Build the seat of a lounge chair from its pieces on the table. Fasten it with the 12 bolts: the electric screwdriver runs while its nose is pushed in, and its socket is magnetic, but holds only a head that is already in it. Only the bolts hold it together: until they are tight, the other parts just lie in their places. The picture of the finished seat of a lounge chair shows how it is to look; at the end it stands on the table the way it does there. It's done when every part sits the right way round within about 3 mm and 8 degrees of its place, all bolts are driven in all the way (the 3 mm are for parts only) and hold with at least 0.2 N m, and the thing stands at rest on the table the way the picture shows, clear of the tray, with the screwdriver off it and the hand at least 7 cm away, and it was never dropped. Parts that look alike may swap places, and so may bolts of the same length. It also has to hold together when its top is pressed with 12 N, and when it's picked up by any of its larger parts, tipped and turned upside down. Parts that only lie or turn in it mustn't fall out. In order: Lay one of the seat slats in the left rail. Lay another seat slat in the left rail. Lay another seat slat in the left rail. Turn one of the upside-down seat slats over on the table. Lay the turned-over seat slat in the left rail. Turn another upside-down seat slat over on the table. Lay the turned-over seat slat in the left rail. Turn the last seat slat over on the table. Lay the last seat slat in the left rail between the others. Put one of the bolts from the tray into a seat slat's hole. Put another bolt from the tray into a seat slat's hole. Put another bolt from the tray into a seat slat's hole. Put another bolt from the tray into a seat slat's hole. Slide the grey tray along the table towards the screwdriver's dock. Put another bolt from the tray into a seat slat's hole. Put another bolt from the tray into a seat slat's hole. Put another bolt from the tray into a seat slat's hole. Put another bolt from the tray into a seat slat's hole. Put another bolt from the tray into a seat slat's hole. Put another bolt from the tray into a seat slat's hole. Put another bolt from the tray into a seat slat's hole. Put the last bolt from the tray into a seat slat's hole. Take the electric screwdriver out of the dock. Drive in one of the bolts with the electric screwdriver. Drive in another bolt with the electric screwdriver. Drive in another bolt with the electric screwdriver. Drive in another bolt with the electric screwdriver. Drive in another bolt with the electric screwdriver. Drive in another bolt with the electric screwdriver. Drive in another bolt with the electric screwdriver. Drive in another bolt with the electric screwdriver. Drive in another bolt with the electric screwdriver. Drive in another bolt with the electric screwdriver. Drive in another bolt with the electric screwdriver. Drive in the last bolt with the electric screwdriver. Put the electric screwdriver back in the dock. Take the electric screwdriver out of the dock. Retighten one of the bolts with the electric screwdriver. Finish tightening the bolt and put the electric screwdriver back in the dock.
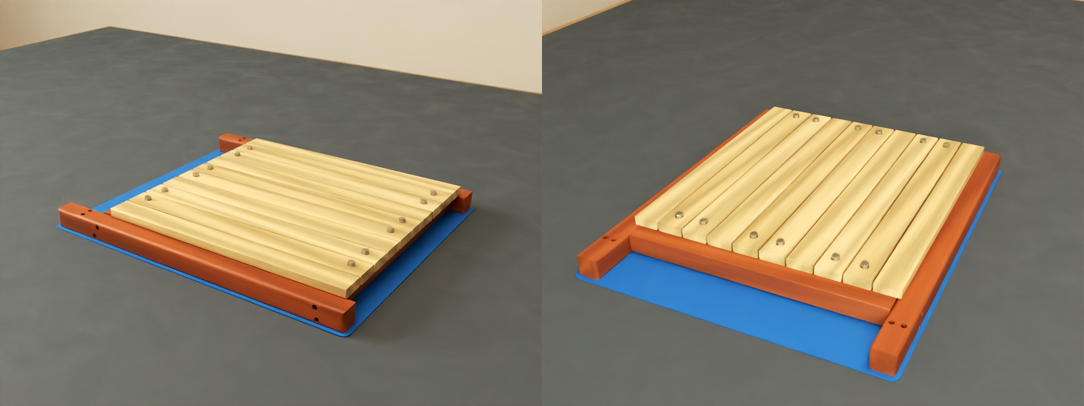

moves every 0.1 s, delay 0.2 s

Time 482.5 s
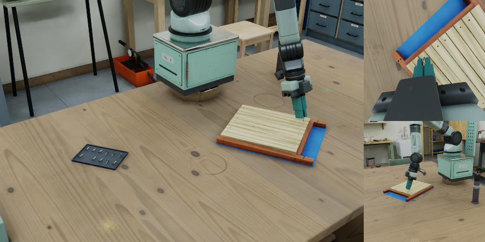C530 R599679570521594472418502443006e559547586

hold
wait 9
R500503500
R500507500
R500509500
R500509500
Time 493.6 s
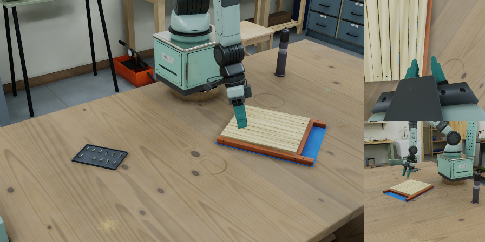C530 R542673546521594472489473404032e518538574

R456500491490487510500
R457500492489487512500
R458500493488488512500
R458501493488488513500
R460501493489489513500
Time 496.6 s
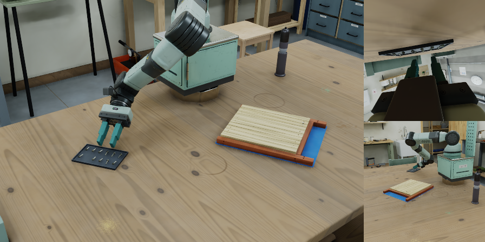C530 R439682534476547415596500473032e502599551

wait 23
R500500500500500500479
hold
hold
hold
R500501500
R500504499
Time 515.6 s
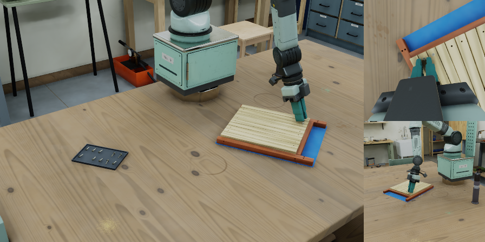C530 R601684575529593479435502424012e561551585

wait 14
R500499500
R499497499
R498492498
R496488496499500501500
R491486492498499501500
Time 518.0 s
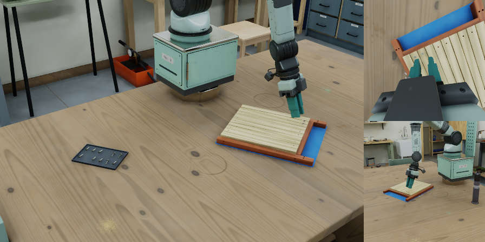C530 R593676569526593475440495420032e555542588

R458495474489486510500
R458496476489487510500
R457498477490487510500
R455499477490486511500e488499491
R456498478490486511500
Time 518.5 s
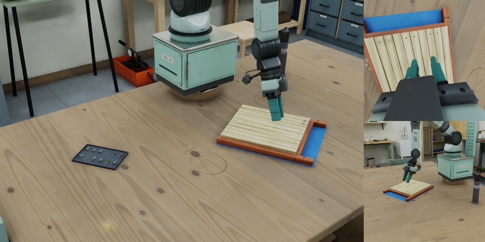C530 R572673556519591464463472411032e549539586

R456498479490487511500
R455499480491487511500
R455500481491487512500
R454500481491487513500
R455499482491487513500
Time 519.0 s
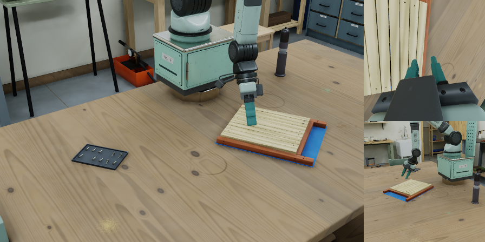C530 R551672546512588454490455411032e544540582

R455499483492488513500
R454500483492488513500
R455501483492488513500
R453500484492488514500
R455500485493488514500e493517485
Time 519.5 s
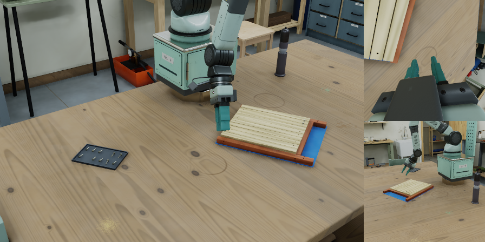C530 R528672537504582444521444420032e542544577

R453500486493489515500
R454501487493489515500
R455501488493490515500e491523483
R454501489493490515500
R452501489493490516500
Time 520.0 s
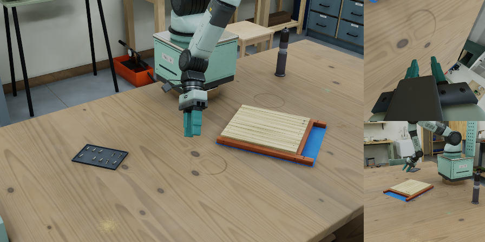C530 R501672530497574433555445437032e537556567

R451502489494489516500
R451502490494490516500
R451503491494491517500
R452504492494491517500
R452505493494491518500
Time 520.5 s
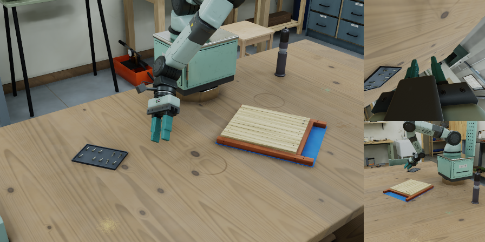C530 R476673525490565424579459454032e530572558

R453506495495491518500
R456507497495492518500
R458507498495493517500
R465509499496494515500
R472511500497495513500e482530497
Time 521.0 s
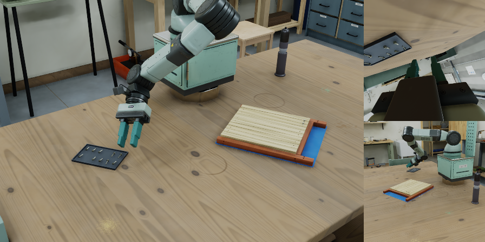C530 R453676522484554417594483471032e520593552

R481511501498496510500
R486510501498498507500
R493508500
R497505500
R499502501
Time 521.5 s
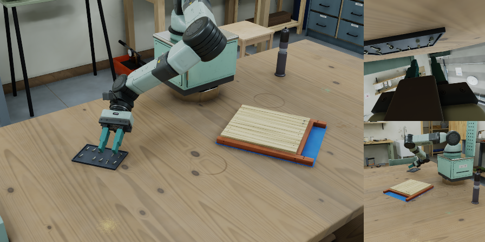C530 R441681522481547414598500478032e514604552

hold
hold
hold
hold
hold
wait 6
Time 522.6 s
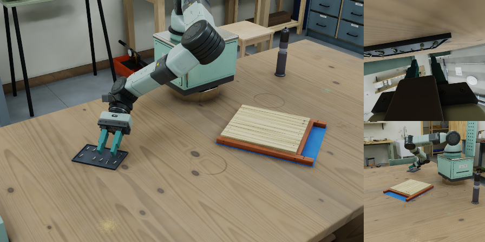C530 R441682522481547414598500478032e513605552

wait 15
R500500500500500500479
hold
hold
hold
hold
hold
hold
R500502500
R500505500
R500508500
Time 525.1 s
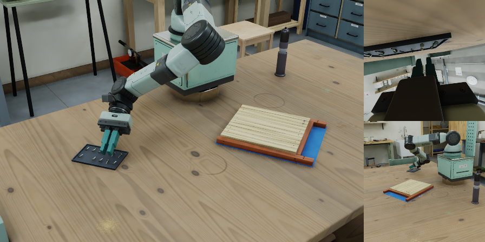C530 R441682522481547414598500478011e513605552

R500510499
R500510499
R500509500
R500507501
R500505500
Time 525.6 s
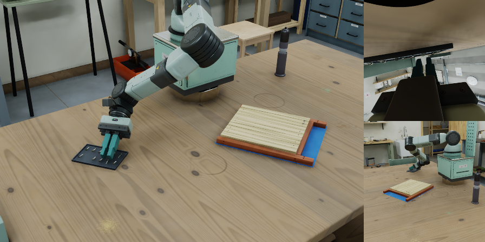C530 R441687522481547414598500478011e512609552

hold
hold
R501501500500500500489
hold
hold
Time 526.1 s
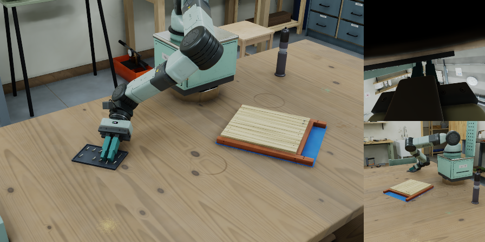C530 R441688522480547414598500478011e512610552

R500501500
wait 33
R500499500
R500498500
R502494500500500499500
R504490500501501497500
R510487500501503494500
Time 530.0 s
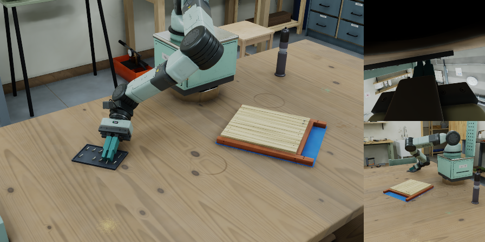C530 R441688522481547414598500478006e513609552

R516485500502504491500
R525486500502505488500
R530488501503506485500
R535490502503508484500
R537491503503508484500e515460505
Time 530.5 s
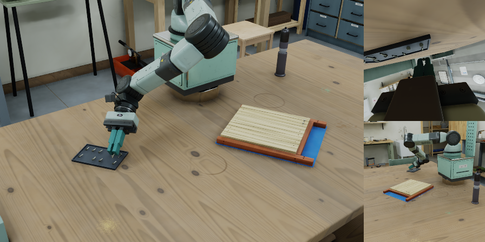C530 R449681522482552416595486471006e519595552

R539493503504509483500
R540493503504509483500
R541494505504509483500
R543495506504509483500
R543496506504510484500
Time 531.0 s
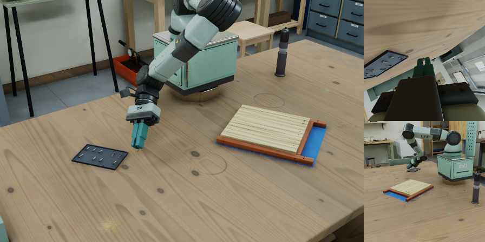C530 R469677524486561422581462456006e527576556

R543496506505510484500
R542496507505510484500
R541496507505511484500
R541497507505511485500
R541497508505511485500
